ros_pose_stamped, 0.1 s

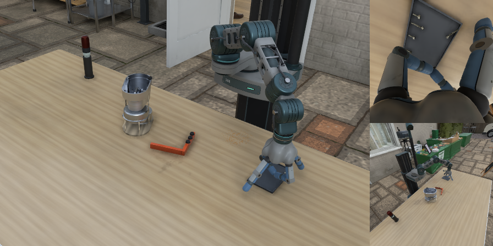R 527 390 22, 0 0 -100, 39 92 0, 0, tips 0 -9 128, 116 0 145, 0 9 128, -117 0 145. Base. Camera 1530 742 888, -68 -49 -54, -60 80 3
pose: {position: {x: 0.5268, y: 0.3899, z: 0.0221}, orientation: {x: 0.201, y: 0.980, z: 0.000, w: 0.002}}
gripper: {position: 0.0000}
thumb: {thumb_x: 0.0000, thumb_y: -0.0089, thumb_z: 0.1277}
index: {index_x: 0.1158, index_y: 0.0000, index_z: 0.1446}
middle: {middle_x: 0.0000, middle_y: 0.0089, middle_z: 0.1278}
ring: {ring_x: -0.1167, ring_y: 0.0000, ring_z: 0.1446}
base: {forward: 0.0000, left: 0.0000, turn_left: 0.000}

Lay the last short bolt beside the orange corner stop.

pose: {position: {x: 0.4925, y: 0.3844, z: 0.0301}, orientation: {x: 0.119, y: 0.993, z: -0.001, w: 0.009}}
thumb: {thumb_x: 0.0000, thumb_y: -0.0080, thumb_z: 0.1271}
index: {index_x: 0.1179, index_y: 0.0000, index_z: 0.1436}
middle: {middle_x: 0.0000, middle_y: 0.0071, middle_z: 0.1257}
ring: {ring_x: -0.1191, ring_y: 0.0000, ring_z: 0.1421}
